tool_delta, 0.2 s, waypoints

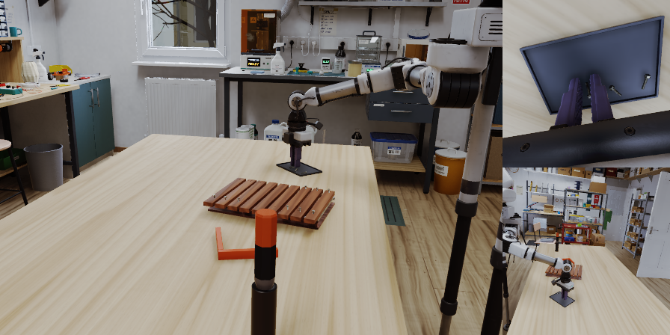R 164 474 1616, 0 100 0, 53 0 -85, 12. Base. Camera 494, 0 29 96, 100 -1 0

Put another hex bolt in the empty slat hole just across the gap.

R498506481499507501500 B500500500
